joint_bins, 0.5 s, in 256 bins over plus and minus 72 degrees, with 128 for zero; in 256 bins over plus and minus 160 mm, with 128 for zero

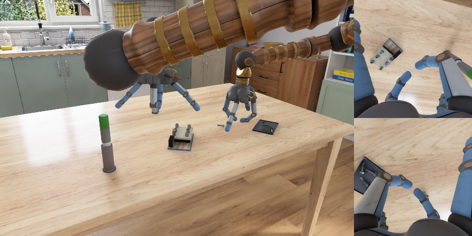R joints 58 69 -108 107 64 -80 41, 604 -260 55, 0 0 -100, 97 24 0, 13, tips 0 -16 163, 146 0 158, 0 16 163, -146 0 158. L joints 39 69 -86 97 69 -96 6, 701 151 188, 0 0 -100, -64 77 0, 22, tips 0 21 163, 146 0 157, 0 -21 163, -146 0 158. Torso joints 384. Base. Camera 19 726 524, 66 -65 -38, -70 -71 0

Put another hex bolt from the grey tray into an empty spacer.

146 122 127 139 121 121 172 17 128 128 128 128 128 128 128 128 128 128 128 128 128 128 128 128 128 128 128 29 128 128 128 128 128 128 128 128 128 128 128 128 128 128 128 128
